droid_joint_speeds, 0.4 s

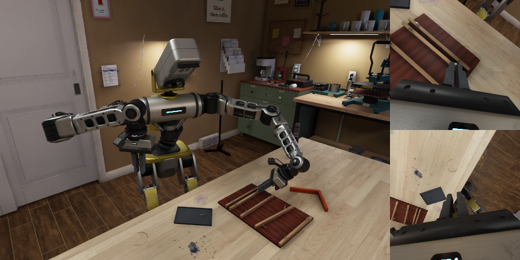R joints 97 55 -77 114 -79 105 96, 386 -223 256, 0 0 -100, -58 -82 0, 11. L joints 82 53 -111 67 -48 89 49, 396 305 41, -48 -48 -73, -71 71 0, 6. Torso joints 367. Base. Camera 1121 -346 679, -85 38 -36, 41 91 0

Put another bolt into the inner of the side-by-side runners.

[0.00, 0.00, 0.00, 0.00, 0.00, 0.00, 0.00, 0.90, -0.02, -0.02, 0.00, -0.04, 0.00, -0.01, -0.02, 1.00, 0.000, 0.000, 0.000, 0.000]
